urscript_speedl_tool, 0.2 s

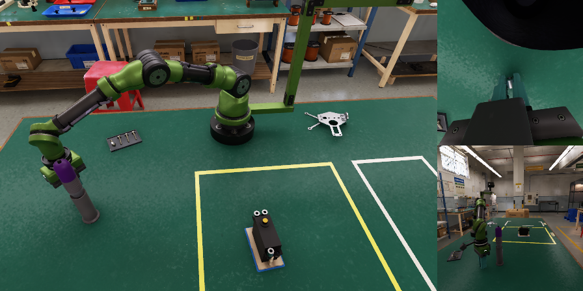R -428 658 504, 0 100 0, -59 0 -80, 13. Camera 683, 0 68 73, 100 0 0

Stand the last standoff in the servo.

speedl(in_tool([0.013, 0.005, -0.183, 0.00, 0.00, 0.05]), a=5)
rq_move(231)
